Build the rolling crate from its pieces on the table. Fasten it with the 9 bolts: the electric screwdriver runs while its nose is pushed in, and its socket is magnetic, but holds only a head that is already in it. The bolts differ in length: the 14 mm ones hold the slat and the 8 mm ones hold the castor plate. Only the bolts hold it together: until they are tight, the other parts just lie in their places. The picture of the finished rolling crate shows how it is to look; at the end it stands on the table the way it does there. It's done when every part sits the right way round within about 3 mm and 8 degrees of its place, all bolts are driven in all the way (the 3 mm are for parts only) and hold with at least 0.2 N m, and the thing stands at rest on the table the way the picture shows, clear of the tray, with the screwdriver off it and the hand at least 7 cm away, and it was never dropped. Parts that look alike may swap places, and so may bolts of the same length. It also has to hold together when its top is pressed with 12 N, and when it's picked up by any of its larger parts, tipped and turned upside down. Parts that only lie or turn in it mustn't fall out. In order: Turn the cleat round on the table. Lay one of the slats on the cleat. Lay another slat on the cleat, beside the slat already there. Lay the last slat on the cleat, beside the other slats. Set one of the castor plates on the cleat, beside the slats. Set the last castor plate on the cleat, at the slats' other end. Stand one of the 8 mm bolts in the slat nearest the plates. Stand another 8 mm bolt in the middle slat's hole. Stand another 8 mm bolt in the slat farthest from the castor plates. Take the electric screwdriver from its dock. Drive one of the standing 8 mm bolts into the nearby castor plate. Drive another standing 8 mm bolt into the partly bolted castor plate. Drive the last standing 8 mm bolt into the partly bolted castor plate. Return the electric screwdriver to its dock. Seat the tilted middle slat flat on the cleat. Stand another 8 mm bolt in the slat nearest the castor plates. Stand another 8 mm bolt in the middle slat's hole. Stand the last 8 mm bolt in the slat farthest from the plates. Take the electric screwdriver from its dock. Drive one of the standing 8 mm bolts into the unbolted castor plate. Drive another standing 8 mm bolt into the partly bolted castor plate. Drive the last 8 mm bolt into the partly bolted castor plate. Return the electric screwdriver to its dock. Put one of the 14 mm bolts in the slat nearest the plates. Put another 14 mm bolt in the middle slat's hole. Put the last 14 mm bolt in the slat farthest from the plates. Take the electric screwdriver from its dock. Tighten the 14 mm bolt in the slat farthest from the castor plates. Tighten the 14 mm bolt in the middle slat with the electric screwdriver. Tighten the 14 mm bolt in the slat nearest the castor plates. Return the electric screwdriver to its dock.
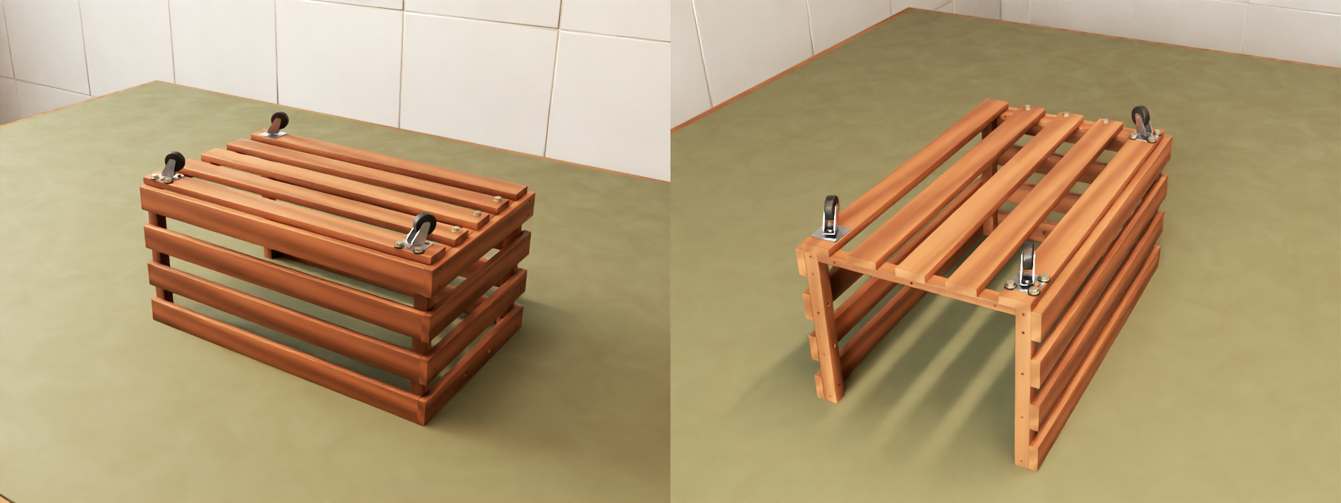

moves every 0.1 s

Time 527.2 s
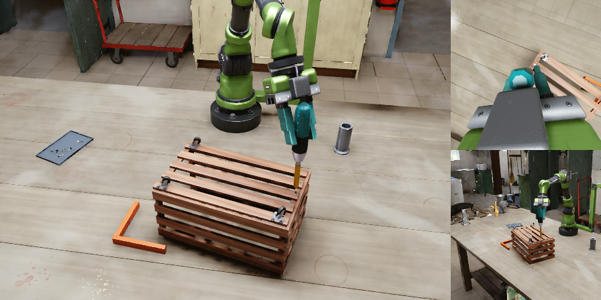C538 R534627421520586454408501460034e509576524

R502507501
R501504500
hold
hold
hold
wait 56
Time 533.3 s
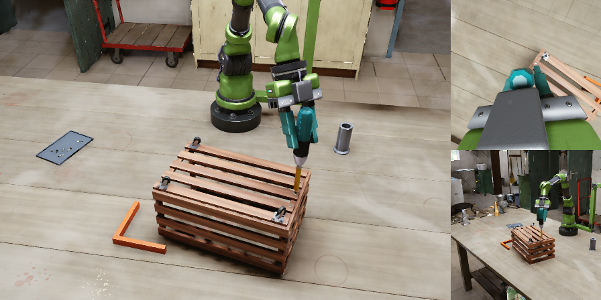C538 R535630421520587454408500460034e509576524

R500501500
R500503501
R500503501
R500502500
R500503500
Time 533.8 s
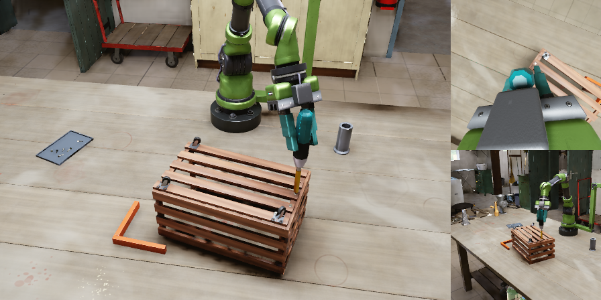C538 R535631421520587454408500460034e509576524

R500503500
R500502500
R499503500
R499503500
R500503500
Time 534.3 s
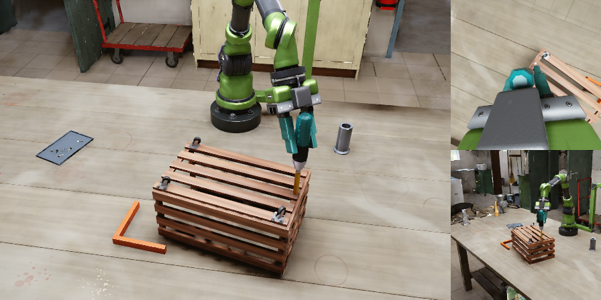C538 R535633421520586454408500460034e509576524

R500503500500500501500
R500504500
hold
hold
hold
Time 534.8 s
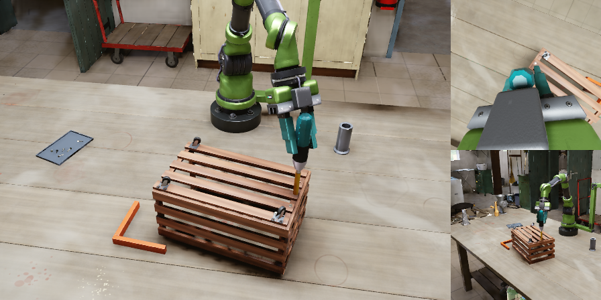C538 R535633421520586454408500460034e509576524

hold
hold
hold
hold
hold
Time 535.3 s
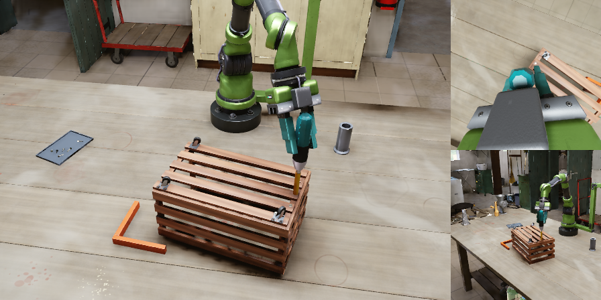C538 R535633421520586454408500460034e509576524

hold
hold
hold
hold
hold
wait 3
